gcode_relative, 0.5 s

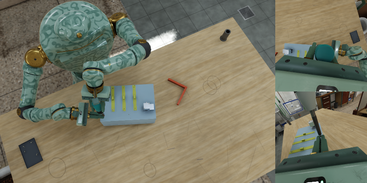R 553 -52 229, 43 85 -30, 89 -45 0, 3. L 561 -45 398, 41 -23 -88, -50 -87 -1, 33. Base. Camera 863 8 1384, -29 13 -95, 43 90 0

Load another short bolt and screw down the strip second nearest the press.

T1 G91 G1 X0.0 Y0.0 Z0.0 A0.0 B0.0 C0.0 S4.9
T2 G91 G1 X-3.0 Y1.2 Z-1.1 A0.0 B0.0 C0.0 S0.5
